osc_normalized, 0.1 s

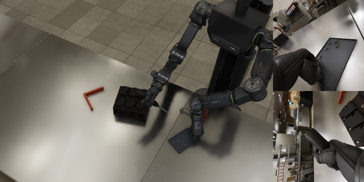R 732 -47 225, 73 64 24, 62 -45 -64, 0, tips 30 55 86, 17 30 60, 5 28 60, -7 25 56, -18 25 53. L 594 173 0, 9 -7 -99, -58 -82 1, 0, tips 15 -33 90, 16 -44 91, 6 -36 62, -8 -34 55, -18 -33 50. Base. Camera 1361 515 1326, -45 -46 -76, -71 71 0

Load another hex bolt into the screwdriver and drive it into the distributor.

[0.000, 0.000, 0.000, 0.000, 0.000, 0.000, 1.00, 0.000, 0.000, 0.000, 0.000, 0.000, 0.000, 0.000, 0.000, 0.000, 0.000, 0.000, 0.000, 0.000, 0.000, 0.000, 0.000, 0.000, 0.000, 0.000, 0.000, 0.000, 1.00, 0.003, -0.008, -0.002, 0.000, 0.000, 0.000, 0.000, 0.000, -0.006, 0.000, 0.000, 0.000, 0.006, 0.000, -0.007, 0.000, 0.000, 0.000]
